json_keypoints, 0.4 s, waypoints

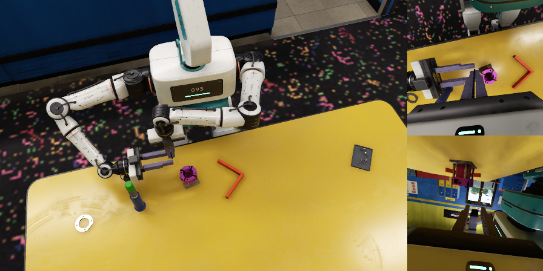R 316 -153 130, -3 100 0, -100 -3 0, 34. L 316 -143 157, 1 0 -100, -3 100 0, 4. Base. Camera 1045 -69 1379, -54 5 -84, 16 99 -5
{"right": {"points": [319.3, -272.6, 130.4, 342.8, -151.8, 130.2, 288.6, -153.4, 130.1]}, "left": {"points": [314.5, -143.0, 276.8, 315.1, -130.5, 156.9, 315.9, -154.8, 156.8]}, "base": [0.0, 0.0, 0.000]}

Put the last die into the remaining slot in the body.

{"right": {"points": [319.6, -282.7, 136.3, 343.1, -162.0, 134.2, 288.8, -163.6, 134.1]}, "left": {"points": [314.3, -136.8, 275.8, 315.2, -126.4, 155.9, 315.6, -146.4, 155.8]}, "base": [0.0, 0.2, 0.000]}
